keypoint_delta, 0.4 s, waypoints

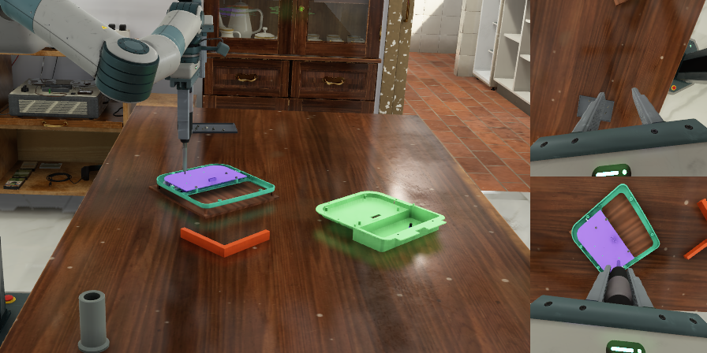R -165 494 1697, 1 100 1, -7 1 -100, 35. L -196 455 2155, 4 99 -15, -88 -4 -47, 60. Base. Camera 654, 1 33 94, 100 -4 0

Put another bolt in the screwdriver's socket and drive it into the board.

R500511499499500488501499507 L505463520491506531487501540 B500500500
